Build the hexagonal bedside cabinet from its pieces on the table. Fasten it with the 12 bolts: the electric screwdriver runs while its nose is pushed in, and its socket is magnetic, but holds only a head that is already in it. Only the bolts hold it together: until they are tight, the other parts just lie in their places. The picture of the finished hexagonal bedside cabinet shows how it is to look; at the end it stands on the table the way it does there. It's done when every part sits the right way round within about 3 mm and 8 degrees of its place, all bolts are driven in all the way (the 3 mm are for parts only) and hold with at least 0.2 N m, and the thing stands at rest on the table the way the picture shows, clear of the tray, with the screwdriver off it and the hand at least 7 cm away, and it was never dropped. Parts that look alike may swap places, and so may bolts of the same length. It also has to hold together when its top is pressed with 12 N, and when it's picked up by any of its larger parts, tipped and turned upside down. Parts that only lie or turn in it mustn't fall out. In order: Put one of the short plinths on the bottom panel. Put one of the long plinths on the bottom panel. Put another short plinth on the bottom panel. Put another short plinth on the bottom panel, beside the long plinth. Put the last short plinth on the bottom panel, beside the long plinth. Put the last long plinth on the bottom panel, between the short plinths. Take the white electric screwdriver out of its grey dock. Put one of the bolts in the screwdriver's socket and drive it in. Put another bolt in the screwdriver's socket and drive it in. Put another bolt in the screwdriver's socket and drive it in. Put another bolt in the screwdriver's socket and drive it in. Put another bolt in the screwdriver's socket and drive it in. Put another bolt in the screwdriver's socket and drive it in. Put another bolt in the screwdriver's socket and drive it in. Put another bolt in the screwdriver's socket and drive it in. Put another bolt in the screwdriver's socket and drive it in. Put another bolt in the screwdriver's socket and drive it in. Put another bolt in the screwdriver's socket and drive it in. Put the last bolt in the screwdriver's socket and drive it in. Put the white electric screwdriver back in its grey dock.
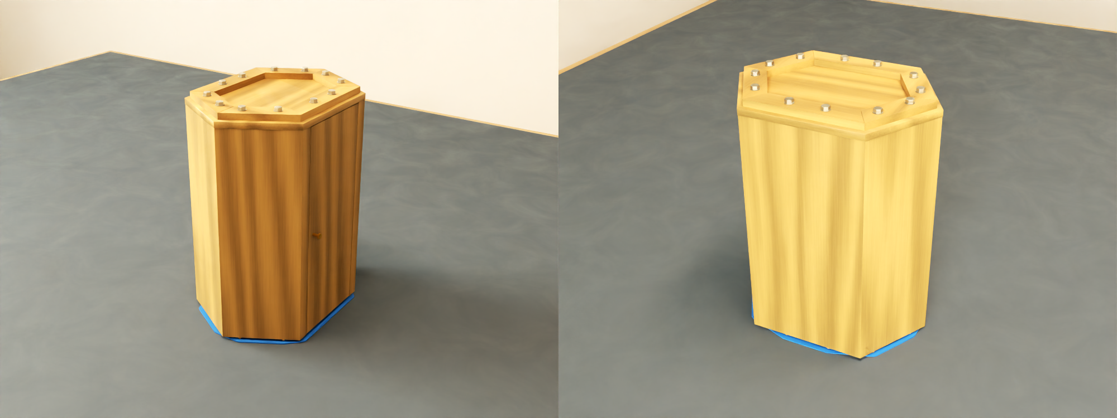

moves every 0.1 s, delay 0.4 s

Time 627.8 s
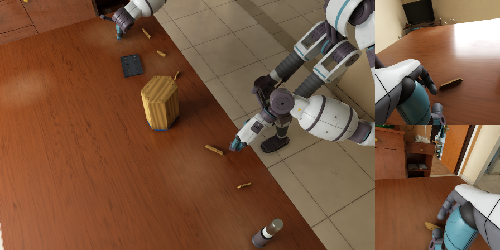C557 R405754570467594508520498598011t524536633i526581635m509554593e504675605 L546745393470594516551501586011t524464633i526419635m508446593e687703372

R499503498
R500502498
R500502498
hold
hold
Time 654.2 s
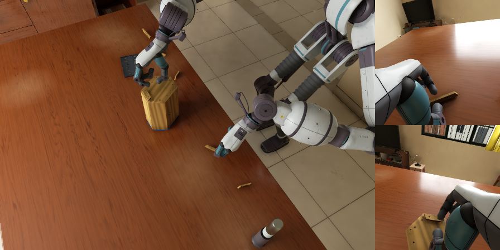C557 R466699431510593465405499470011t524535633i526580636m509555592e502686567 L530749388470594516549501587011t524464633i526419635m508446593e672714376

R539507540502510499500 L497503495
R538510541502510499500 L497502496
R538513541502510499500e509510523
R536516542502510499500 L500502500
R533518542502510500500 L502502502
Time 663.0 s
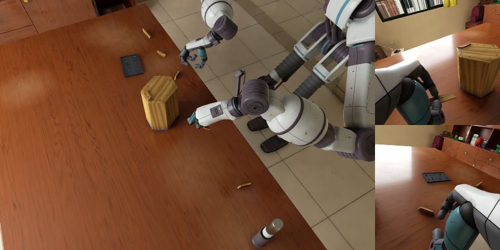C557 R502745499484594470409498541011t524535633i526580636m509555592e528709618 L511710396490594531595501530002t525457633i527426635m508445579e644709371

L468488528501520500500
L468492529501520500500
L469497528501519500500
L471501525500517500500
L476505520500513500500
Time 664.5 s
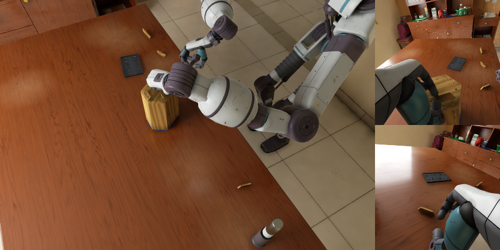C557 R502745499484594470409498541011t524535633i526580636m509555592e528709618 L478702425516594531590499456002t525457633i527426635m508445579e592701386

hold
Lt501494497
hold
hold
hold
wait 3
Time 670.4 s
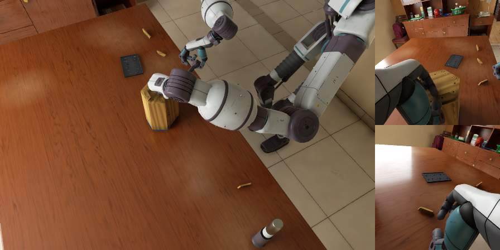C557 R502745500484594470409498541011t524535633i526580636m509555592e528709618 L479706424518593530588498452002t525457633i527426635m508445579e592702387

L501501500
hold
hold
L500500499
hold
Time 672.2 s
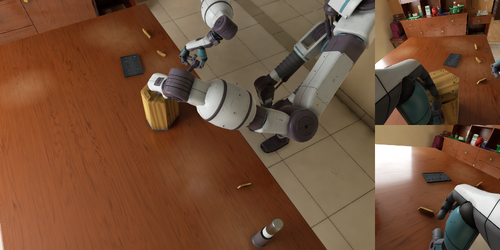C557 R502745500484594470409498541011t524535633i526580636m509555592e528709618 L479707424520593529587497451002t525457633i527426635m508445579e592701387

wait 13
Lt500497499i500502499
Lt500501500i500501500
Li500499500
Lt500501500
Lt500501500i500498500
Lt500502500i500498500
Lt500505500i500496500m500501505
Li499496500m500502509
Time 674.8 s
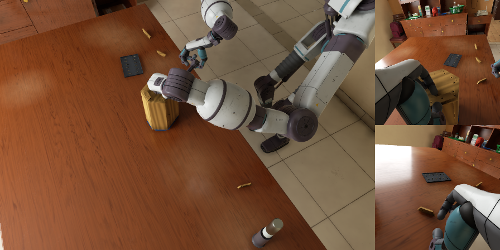C557 R502745500484594470409498541011t524535633i526580636m509555592e528709618 L479707424520593529587497450008t525462633i527421635m508446584e592701387

L500498500m500500501
hold
hold
hold
hold
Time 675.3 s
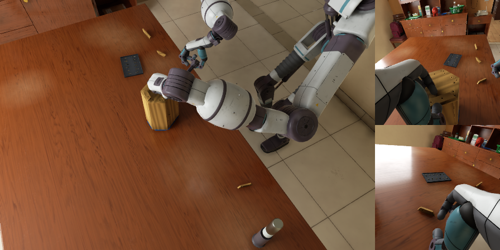C557 R502745500484594470409498541011t524535633i526580636m509555592e528709618 L479706424520593529587497450010t524463633i526420635m508446592e591701387

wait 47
R499500500
R496501499 L500498500
R491503497e497497498 L500496499t500501500i500499500
R483505495500501500500 L502493499500498500500
R476506494 L505492498500496500500
R473507493 L511492496500493500500
R473508493e495497495 L517492494500490500500
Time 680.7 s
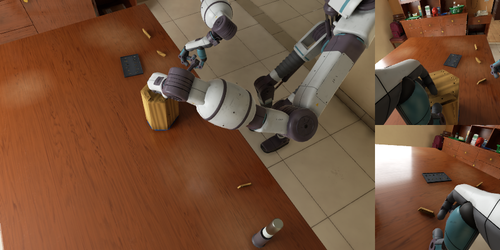C557 R501745499484594470409498541011t524535633i526580636m509555592e528709618 L479706424520593529587497450010t524463633i526420635m508446593e591701387

R476510494 L524495492500486500500
R480512496 L528497492500483500500
R487512499 L531500490500481499500
R491510501 L532501490500481500500
R492506503 L531503489500481500500
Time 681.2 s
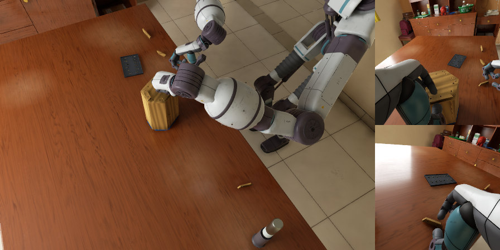C557 R489749496484594470409498542011t524535633i526580636m509555592e526708615 L484702423516594531592497461012t524464633i526419635m508446593e596702384

R492504503 L531503489500481500500
R495502502 L531504488500481499500
R498502501 L531506488500481499500
R500502500 L530507488500481499500
R501503499500501500500 L530507488499481500500
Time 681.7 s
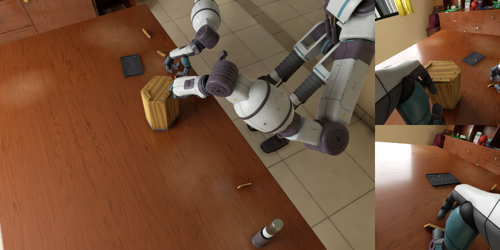C557 R482754496484594470409498542011t524535633i526580636m509555592e526709615 L499702418505594535600497494012t524464633i526419635m508446593e617707376

R502503499 L530508488499482500500
R501503499 L529509488499482499500
Re498497501 L528510488499481499500
L527509488499481499500
L528510487499481500500
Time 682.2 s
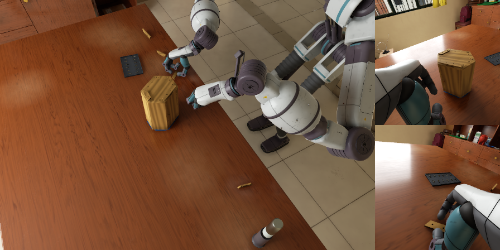C557 R482755496484594470409498542012t524535633i526580636m509555592e526709615 L514705411493594534596497529012t524464633i526419635m508446593e638709372

L528510486499481500500
L528511486499481499500
L527511486499481499500
L526513485499481499500
L525514485499481499500
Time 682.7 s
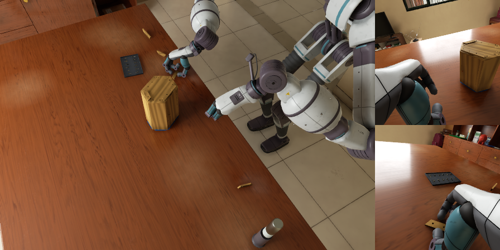C557 R482755496484594470409498542011t524536633i526580636m509555592e526708615 L529710405482594529581497559012t524464633i526419635m508446593e657709371

L524515485499481499500
L524514485499480499500
L523516484499480499500
L520517483499481499500e513506508
L518519482498481499500
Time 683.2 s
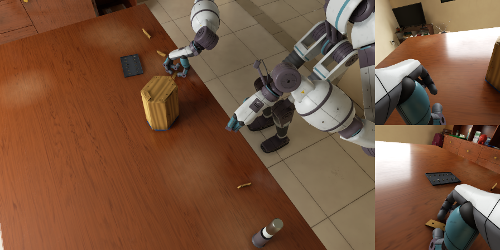C557 R482755496484594470409498542011t524536633i526580636m509555592e526708615 L542716397473594521556498583012t524464633i526419635m508446593e671710373

Rt501500501 L517519481498480499500
Rt500500501 L516520481499480499500
L513521480499481499500
L511523479499481500500e499513510
L509524479499480500500
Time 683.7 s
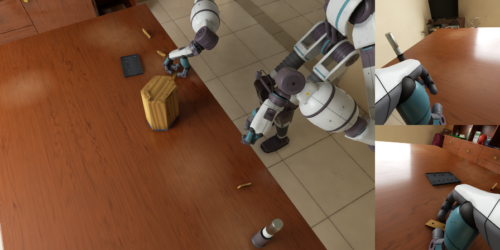C557 R482755496484594470409498542011t524536633i526580636m509555592e526708615 L553724388468594509525499597012t524464633i526419635m508446593e680713377

L506525480499480499500
L502524481498481499500
L500523483498484499500
L499520485499487499500
L499515490500491500500e491507506
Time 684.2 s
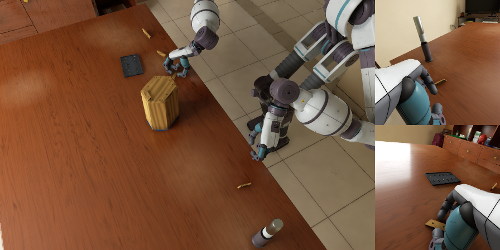C557 R482755496484594470409498542011t524536633i526580636m509555592e526709615 L559734377466594497490499599012t524464633i526419635m508446593e682720383

Rt500499500 L499509493499494500500
L499504497
hold
hold
L500501500
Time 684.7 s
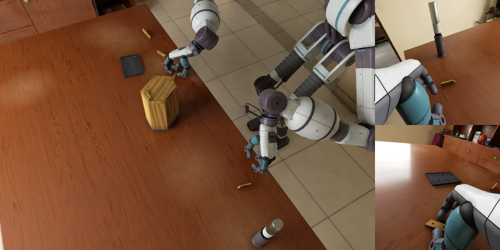C557 R482755496484594470409498542011t524536634i526580636m509555592e526709615 L559744369468594488467501594012t524464633i526419635m508446593e677727389

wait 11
Rt500502500i500497500
Rt500505500i500496500
hold
hold
Rt500499500i501498499
Rt500500499i501496498m500500497
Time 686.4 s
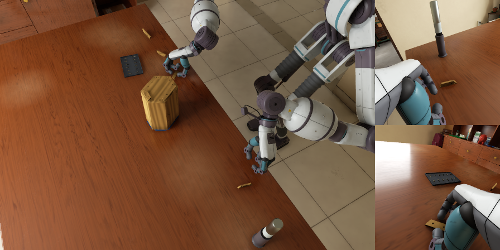C557 R482755496484594470409498542011t524536633i526579636m509555592e526709615 L559745369468594487466502594012t524464633i526419635m508446593e676728389

Rt500502499i501495498m500499496
R500501500t500503499m500500496
Rt499499501i499502501m500500503
Rt500501500i500500501
Rt500503499i500498499m499500500
Ri500497499m500500496
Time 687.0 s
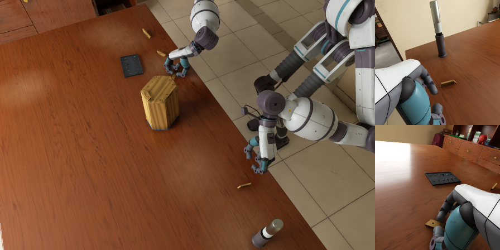C557 R482755496484594470409498542003t524540632i527573634m509554589e526709615 L559745369468594487466502594012t524464633i526419635m508446593e676728389

Ri500497499
Rt500504499m500500496
Ri501496499m500500496
R500501500t500505498i501495498m500500496
Rm500500496
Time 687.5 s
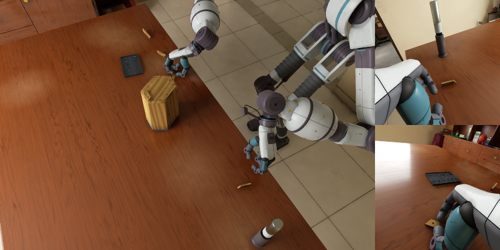C557 R482756496484594470409498542002t524541632i527573635m508554589e526709615 L559745369468594487466502594012t524464633i526419635m508446593e676728389

Rm500500496
Rm500500497
Rm500501497
hold
hold
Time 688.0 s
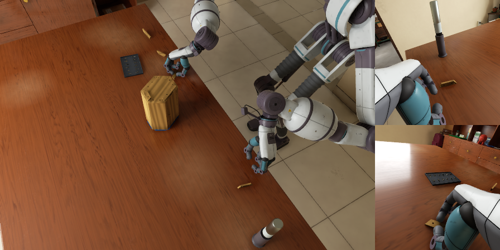C557 R482755496484594470409498542002t524541633i527573635m509554583e526709615 L559745369468594487466502594012t524464633i526419635m508446593e676728389

hold
Re589602470
hold
hold
hold
R499504509
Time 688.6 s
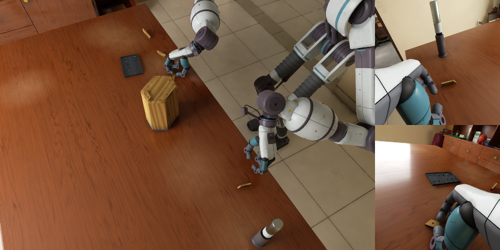C557 R482755496484594470409498542002t524541633i527573635m509555579e526709615 L559745369468594487466502594012t524464633i526419635m508446593e676728389

Rt501505499
R500501499500500501500
hold
hold
R500501500
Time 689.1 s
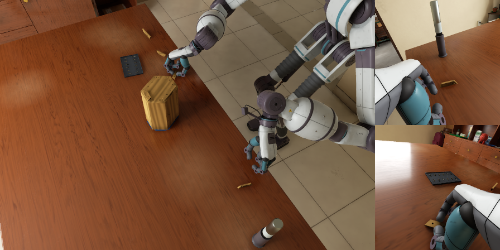C557 R482755496485594470409499542002t524541632i527573635m509555579e548734608 L559744369468594487466502594012t524464633i526419635m508446593e676728389

hold
hold
hold
R499500500
R499498500
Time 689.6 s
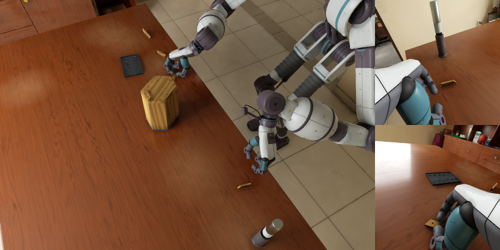C557 R482755496484594470409498542002t524542633i527573635m509555579e548734608 L559745369468594487466502594012t524464633i526419635m508446593e676728389

R499492500500497500500
R500486499500495500500
R500480499500491500500
R499476499500487500500
R498472499500484500500e485479517
R498470498500482499500
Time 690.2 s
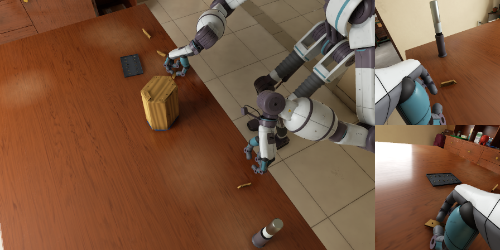C557 R482753496485594470408498540002t525542633i527573635m509555579e548734608 L559745369468594487466502594012t524464633i526419635m508446593e676728389

R498470497500481499500
R498469495500481499500
R498469493500480499500
R496469492499480499500e483476509
R495470490499480499500t500505498
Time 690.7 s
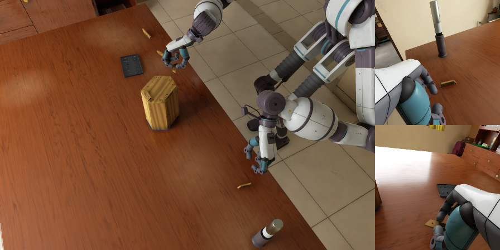C557 R482741495493594468401498516002t525542633i527573635m509555579e542726614 L559745369468594487466502594012t524464633i526419635m508446593e676728389

R495470489499481499500
R495470487499481499500
R494471485500480499500
R494473483500480499500
R495475481499481499500
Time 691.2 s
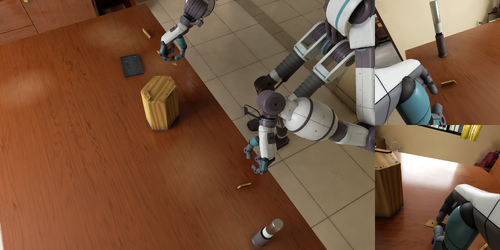C557 R481725490505595468402499481002t524542633i527573635m509555579e533715619 L559745369468594487466502594012t524464633i526419635m508446593e676727389

R495477479499481499500
R495477476499481499500
R494479475500480499500
R493481474500480499500
R493484473499481500500
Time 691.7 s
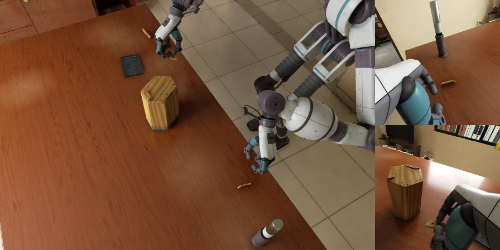C557 R479711482517594472414500449002t524542633i527573635m509555579e524706614 L559745369469594487466502594012t524464633i526419635m508446593e676727389

R493486472499481500500
R493488471500481499500
R492489470500481499500t501505498
R493493469500481499500
R493496469500481499500
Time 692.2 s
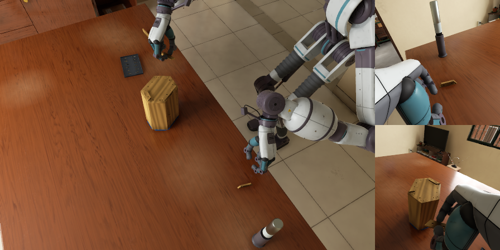C557 R476702469526594479437501423002t524542633i527573635m509555579e514700600 L559745369469594487466502594012t524464633i526419635m508446593e676727389

R493498470500482499500
R493500471499483500500
R494505474499485500500
R496508479500487500500
R497509486500491500500
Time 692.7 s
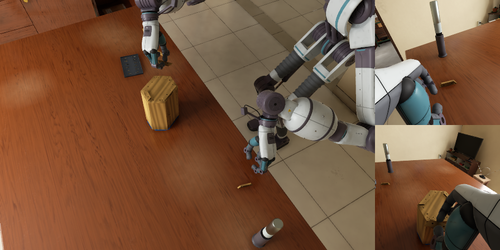C557 R473698453534594491470502405002t524542633i527573635m509555579e506693575 L559745369469594487466502594012t524464633i526419635m508446593e676727389

R499509492500494500500
R500508497
R500505499500499501500e499498500
hold
hold
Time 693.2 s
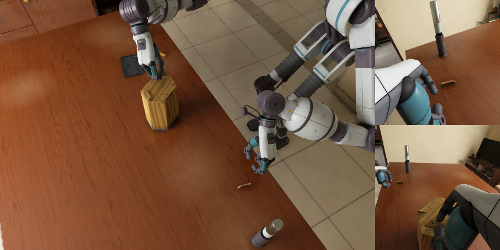C557 R471701444536593498490502401002t524542633i527573635m509555579e504691562 L559745368469594487466502594012t524464633i526419635m508446593e676727389

hold
hold
hold
hold
hold
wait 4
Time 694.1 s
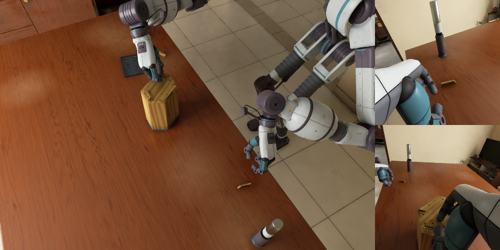C557 R471703443535594499491502400002t524542633i527573635m509555579e504690561 L559745369468594487466502594012t524464633i526419635m508446593e676727389

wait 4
R500501501
R500502502
R500504502500499500500
R499505503
R500506502
R500506502
R501505500
R500504500
hold
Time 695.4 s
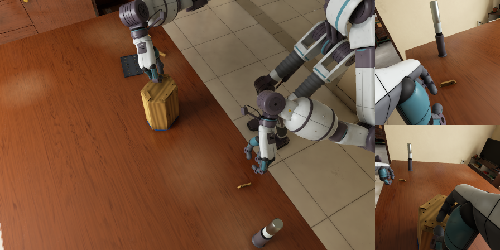C557 R471704444535594499492502400002t524542633i527573635m509555579e505691562 L559745369468594487466502594012t524464633i526419635m508446593e676727389

R500501500
R501501500
hold
hold
R499500501
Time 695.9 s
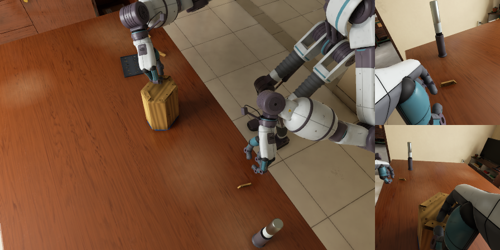C557 R471706444535594499492502400002t524542633i527573635m509555579e505692562 L559745369468594487466502594012t524464633i526419635m508446593e676727389

R499500500
hold
R500500499
R501500500
hold
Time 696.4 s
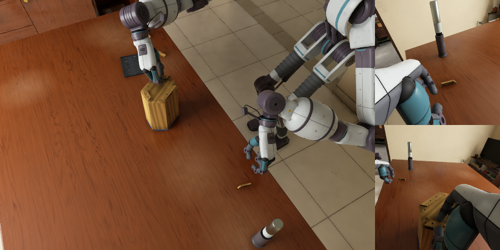C557 R471707444535594499492502400002t524542633i527573635m509555579e505692563 L559745369468594487466502594012t524464633i526419635m508446593e676727389

R500501501
hold
hold
hold
R500501499
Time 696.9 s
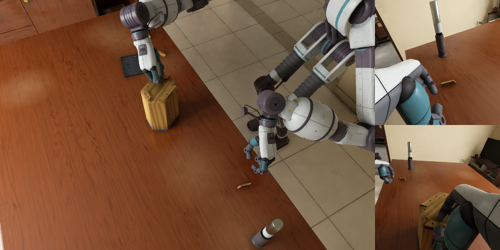C557 R471707444535594499492502400002t524542633i527573635m509555579e505692563 L559745369468594487466502594012t524464633i526419635m508446593e676727389

hold
hold
hold
R500500500
hold
hold
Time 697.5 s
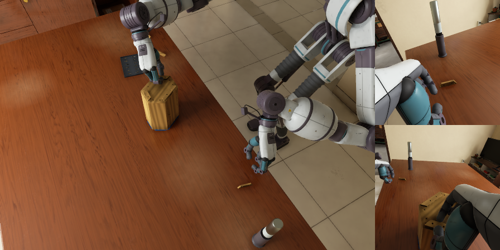C557 R471707444535594499492502400002t524542633i527573635m509555579e505692562 L559745369468594487466502594012t524464633i526419635m508446593e676727389

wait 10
Rt501503499i501497499
Rt500501500i500499500
Rt500499500i500501500
hold
Rt500498500i500502500
Rt500498500
Rt500496500i499505500m500499506
Rm500500507
Rm500500507
Rm500500507
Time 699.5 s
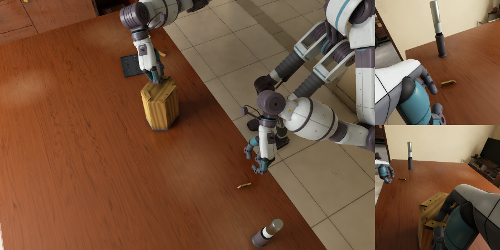C557 R471707444535594499492502400004t524540633i527575636m509555579e505692562 L559745369468594487466502594012t524464633i526419635m508446593e676727389

Ri500501500m500499506
Rm500500504
R500499500m500500502
hold
R500498500
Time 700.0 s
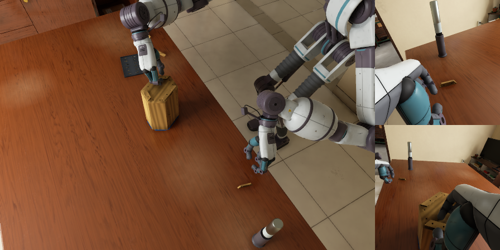C557 R471707444535594499492502400010t524537633i526579635m509555589e505692562 L559745369468594487466502594012t524464633i526419635m508446593e676727389

hold
Rm500500501
hold
hold
hold
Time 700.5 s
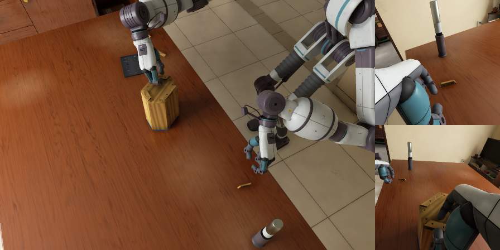C557 R471706444535594499492502400010t524537633i526580636m509554592e505692562 L559745369468594487466502594012t524464633i526419635m508446593e676727389

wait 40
L500500499
R500498500 L498501495
R500496500t500499500i500501500 L497502490500501500500
R499494503 L494504483500503500500
R499493508501501500500 L493506478500505500500
R498493517500502500500 L491507474500505500500
R498495526500504500500 L491507474500505500500e503491491
R496499538500505500500 L491508476500505501500
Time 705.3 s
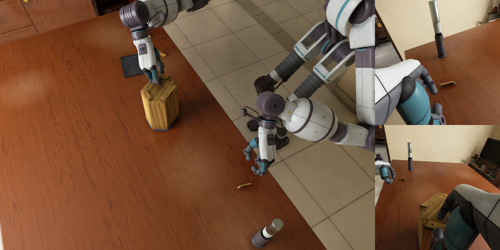C557 R471705444535594499492502400010t524536633i526580636m509554593e505692562 L558745367468594487466502594012t524464633i526419635m508446593e676727389

R495502546500506500500 L493509480500504501500
R494505552499506500500 L495510487
R495508554500506500500e511506553 L497511494499501500500
R494509555500507499500 L498509501499501500500
R495511555500507499500 L499506505
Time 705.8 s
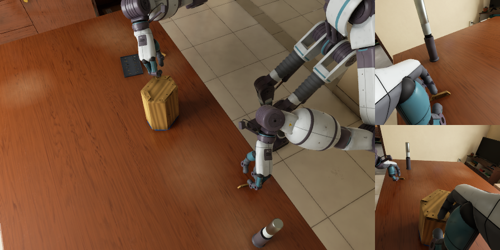C557 R470703455534594498487502401011t524536633i526581636m509554593e505693572 L554749354468594490474501597012t524464633i526419635m508446593e677723385

R497513556500507500500 L499503507
R498513556500507500500 L499502507
R497512556500507500500 L499501504
R497513555500507500500 L499502501
R498514554500507500500 L500503499
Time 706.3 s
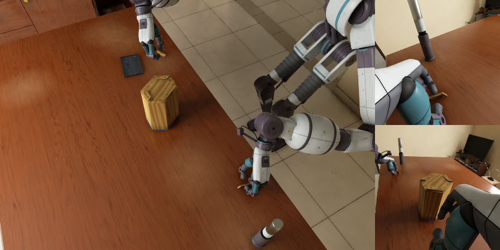C557 R467707482534594492475501403011t524536633i526581636m509554593e511697599 L552753352467594491477502597012t524464633i526419635m508446593e678724385

R498516554500507499500e527493547 L501503498
R497517553499507500500 L501502498
R496519553499507500500 L500502499
R496523552500506500500
R495524551500506500500
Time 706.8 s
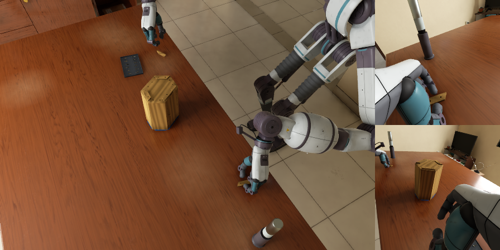C557 R465714510531594488463500407011t524536633i526581636m509554593e524697625 L552754353467594491477502597012t524464633i526419635m508446593e677725386

R495528548500507500500 L500500500
R496531544500507500500
R498534535500506500500e521492522
R499533525500506500500
R500530513500505500500
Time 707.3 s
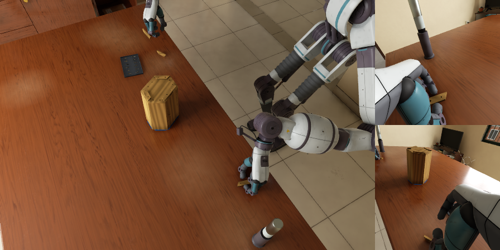C557 R463724537529594483452499412011t524536633i526581636m509554593e539693646 L552755353467594491477502597012t524464633i526419635m508446593e678725386

R500525505500504500500
R500517500
R500510499
R500504499
hold
